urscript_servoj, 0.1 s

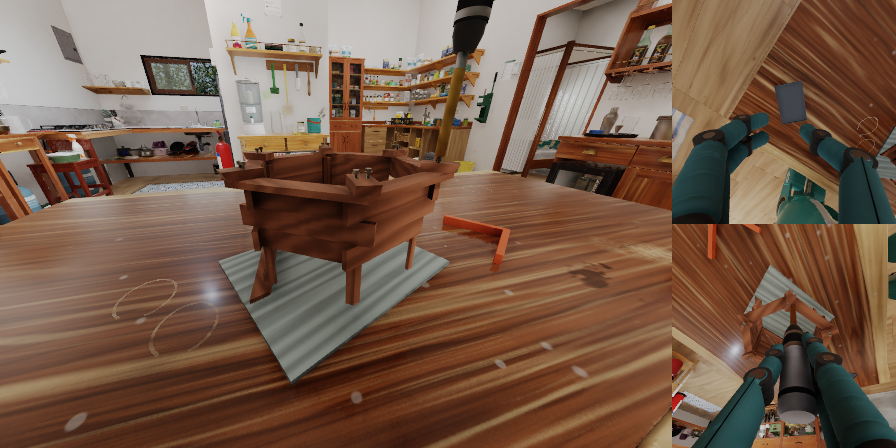R joints 8 136 31 110 -41 67 65, 426 -228 356, 20 24 -95, -89 46 -7, 18, tips 0 -7 154, 12 29 158, -12 29 158. L joints 55 105 -19 88 105 -104 133, 419 524 291, 0 0 -100, 55 -83 0, 33, tips 0 26 146, 12 -24 147, -12 -24 146. Torso joints 426. Base. Head -15 25. Camera 191 -24 232, 88 -24 -42, -26 -97 0
servoj([0.1453, 2.3784, 0.5421, 1.9280, -0.7153, 1.1728, 1.1294]) # right
rq_move(218) # right
set_thumb([0.000, -0.007, 0.154]) # right
set_index([0.012, 0.029, 0.158]) # right
set_middle([-0.012, 0.029, 0.158]) # right
servoj([0.9616, 1.8338, -0.3275, 1.5437, 1.8240, -1.8224, 2.3284]) # left
rq_move(188) # left
set_thumb([0.000, 0.026, 0.146]) # left
set_index([0.012, -0.024, 0.147]) # left
set_middle([-0.012, -0.024, 0.146]) # left
set_torso([0.426])
set_base([0.000, 0.000, 0.0000])
set_head([-0.2631, 0.4347])

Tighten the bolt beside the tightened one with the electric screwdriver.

servoj([0.1410, 2.3762, 0.5386, 1.9347, -0.7198, 1.1630, 1.1294]) # right
rq_move(248) # right
set_thumb([0.001, 0.059, 0.104]) # right
set_index([0.011, -0.027, 0.139]) # right
set_middle([-0.013, -0.027, 0.138]) # right
set_base([0.000, 0.000, 0.0001])
